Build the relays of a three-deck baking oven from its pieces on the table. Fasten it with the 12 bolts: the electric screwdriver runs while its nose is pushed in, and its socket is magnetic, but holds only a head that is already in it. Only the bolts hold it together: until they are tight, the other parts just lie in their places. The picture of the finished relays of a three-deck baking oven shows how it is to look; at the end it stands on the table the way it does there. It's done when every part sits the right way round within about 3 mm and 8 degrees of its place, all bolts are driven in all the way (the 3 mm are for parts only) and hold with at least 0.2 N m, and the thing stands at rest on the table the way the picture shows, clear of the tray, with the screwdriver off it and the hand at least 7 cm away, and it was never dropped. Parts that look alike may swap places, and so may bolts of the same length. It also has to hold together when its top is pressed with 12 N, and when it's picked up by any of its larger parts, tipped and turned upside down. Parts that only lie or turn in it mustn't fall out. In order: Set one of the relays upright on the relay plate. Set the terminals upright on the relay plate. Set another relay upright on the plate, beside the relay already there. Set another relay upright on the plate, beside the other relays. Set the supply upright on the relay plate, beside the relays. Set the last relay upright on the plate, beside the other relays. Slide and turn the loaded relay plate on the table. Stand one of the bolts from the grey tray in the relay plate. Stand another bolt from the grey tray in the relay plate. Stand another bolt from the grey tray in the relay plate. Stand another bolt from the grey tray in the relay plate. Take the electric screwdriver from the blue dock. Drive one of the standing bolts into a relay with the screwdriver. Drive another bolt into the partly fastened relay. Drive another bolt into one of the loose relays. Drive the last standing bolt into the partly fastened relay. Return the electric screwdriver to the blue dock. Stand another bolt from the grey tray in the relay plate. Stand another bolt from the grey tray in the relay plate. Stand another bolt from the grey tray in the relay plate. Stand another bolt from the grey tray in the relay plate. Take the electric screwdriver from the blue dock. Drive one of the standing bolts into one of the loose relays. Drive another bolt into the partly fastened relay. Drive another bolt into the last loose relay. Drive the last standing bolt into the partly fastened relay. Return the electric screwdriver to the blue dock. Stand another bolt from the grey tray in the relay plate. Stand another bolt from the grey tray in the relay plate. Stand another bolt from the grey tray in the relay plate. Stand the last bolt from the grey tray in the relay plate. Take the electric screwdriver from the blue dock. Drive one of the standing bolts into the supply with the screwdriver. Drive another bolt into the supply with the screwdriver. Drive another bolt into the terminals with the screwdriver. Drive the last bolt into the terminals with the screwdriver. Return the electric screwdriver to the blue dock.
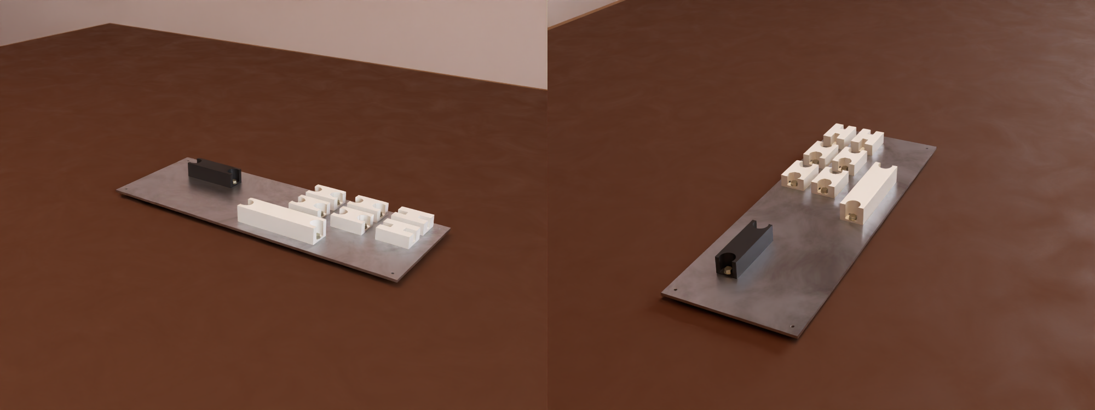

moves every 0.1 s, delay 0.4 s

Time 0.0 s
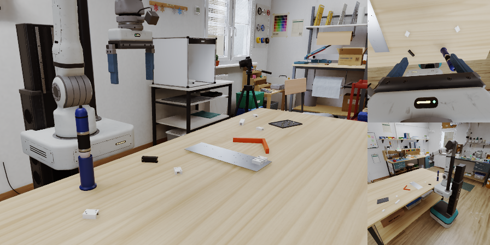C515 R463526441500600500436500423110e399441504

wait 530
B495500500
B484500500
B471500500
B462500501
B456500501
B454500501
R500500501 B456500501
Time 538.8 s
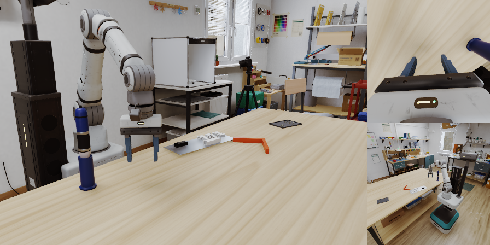C515 R468584441500600500400500492062e421485512

hold
B501500500
B505500500
B511500500
B518500500
B524500500
B530500500
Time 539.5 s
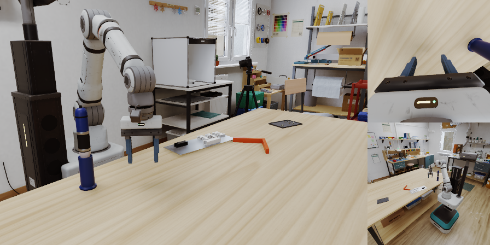C515 R468584441500600500400500492062e421485512

B536500500
B542500500
B547500500
B551500500
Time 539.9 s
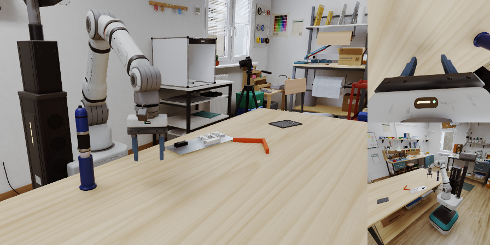C515 R472584447500600500400500492062e426485517

B555500501
B559500501
R501500501 B562500501
B565500501
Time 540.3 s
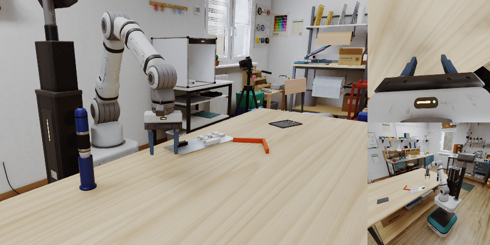C515 R483584460500600500400500492062e437485530

B566500501
B567500501
B567500501
B567500501
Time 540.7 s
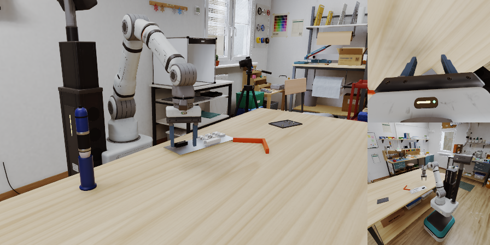C515 R499584478500600500400500492062e453485548

B566500501
B564500501
B561501501
R500499500 B559501501
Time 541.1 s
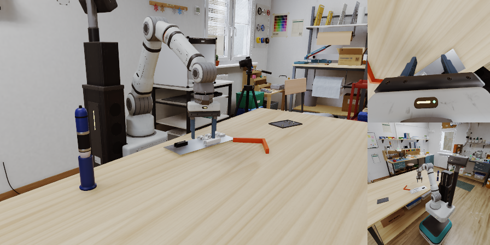C515 R517584500500600500400500492062e471485570

B555501501
B551501501
B546501501
B541501501
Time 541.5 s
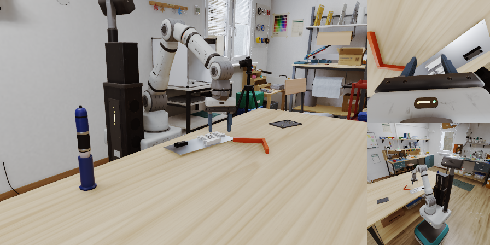C515 R535584520500600500400500492062e488485590

B536501501
B530501500
R499500500 B524500499
R499500499 B517500499
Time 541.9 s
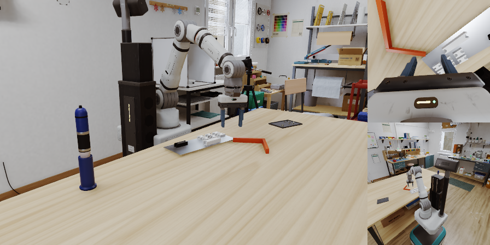C515 R549584537500600500400500492062e502485607

R499500499 B511500499
R499500499
hold
hold
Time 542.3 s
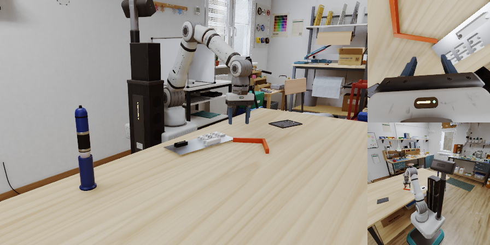C515 R557584547500600500400500492062e510485617

R500500500
R500500500
hold
hold
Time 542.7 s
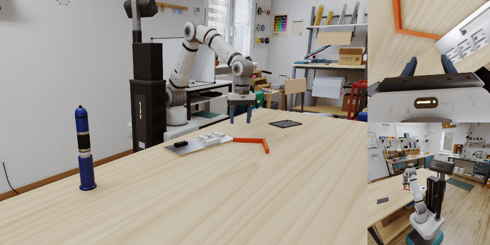C515 R559584549500600500400500492062e512485619

hold
hold
hold
B500500500
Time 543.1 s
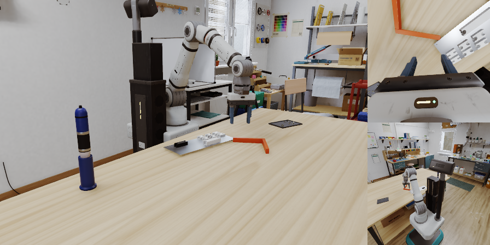C515 R559584549500600500400500492062e512485619

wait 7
R501500501500500500494
R505500505501501500500
R512500510502501500488
R521501517504502499500
R528502522506503499494
R535504527507503499500
R538505529508503499494
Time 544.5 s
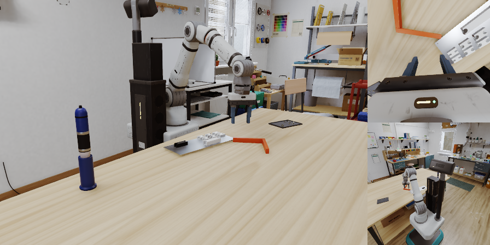C515 R560584550500600501400500492052e512485619

R539505531508503499500
R539505531508504499495
R541505531508504499500
R542506531508504499494
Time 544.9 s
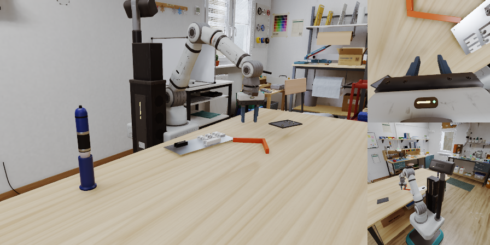C515 R573585560502600509400502496040e517486620

R541505532509504499500
R539505533509504499494
R540504532508503499500
R541503531508503500494
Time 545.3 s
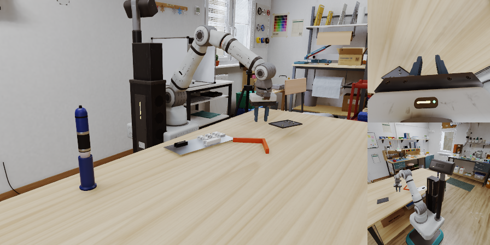C515 R590587573503598520400503502029e526490620

R541502531509504500500
R541503532509504500495
R540503533508504499500
R539504532508503500500
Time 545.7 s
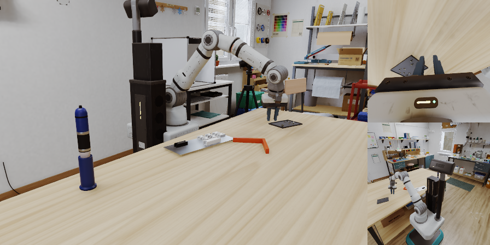C515 R607589586505595531400503507017e535495620

R534506527507503500500
R529510522506503500500
R520511515504502499500
R512511508503501499500
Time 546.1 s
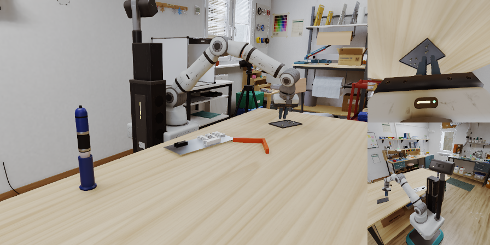C515 R624590600507590542401501513010e545503621

R505509503
R502506501
hold
hold
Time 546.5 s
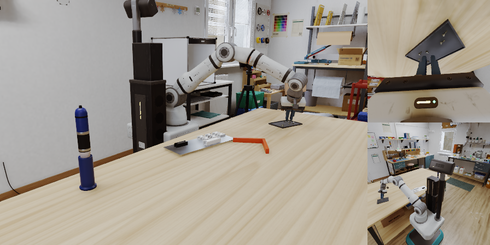C515 R635594608508587549401500516010e553510622

hold
hold
hold
hold
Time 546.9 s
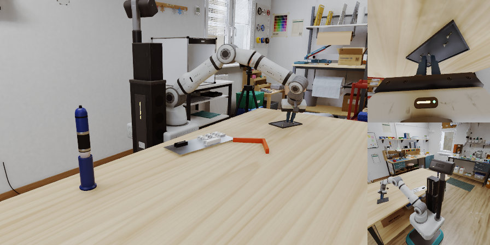C515 R636597608509587549401500516010e555512621

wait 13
R500500500500499500500
R500501501500495500500
R500502502500490500500
R499502503500485500500
R498503503500482501500
R499504502500486501500
R500506501500493500500
R500504501
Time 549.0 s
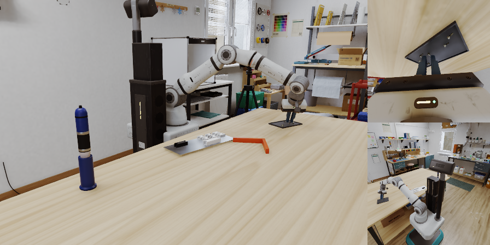C515 R636597608505587550400501509010e556513621

R500503500
R500502500
R499501500500500500490
hold
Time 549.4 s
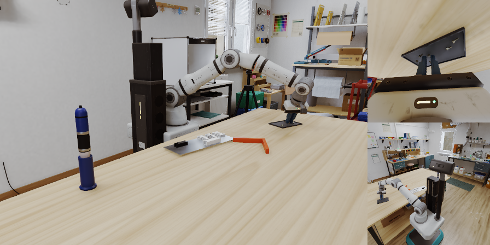C515 R635599609495587550400500490010e560518621

hold
hold
hold
hold
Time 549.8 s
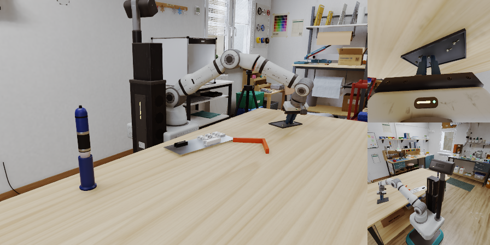C515 R635599609495587550401500490010e560518621

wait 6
R501500500
R501497500
R500494500
R496488498499501500500
R491485495499502501500
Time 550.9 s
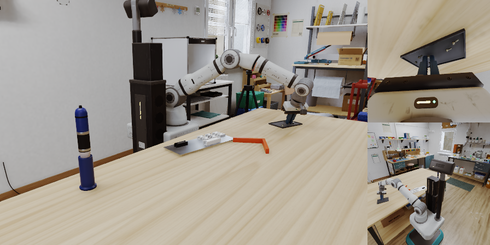C515 R635599609495587550401500490006e560518621

R483485491497504502500
R474488487496506503500
R465493482494509505500
R460498478493511505500
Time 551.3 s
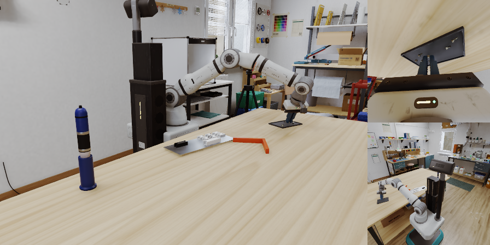C515 R635597609495587549400500490006e559517621

R457499476492512505500
R455497476492512505500
R453497476492512505500
R452498476492512505500
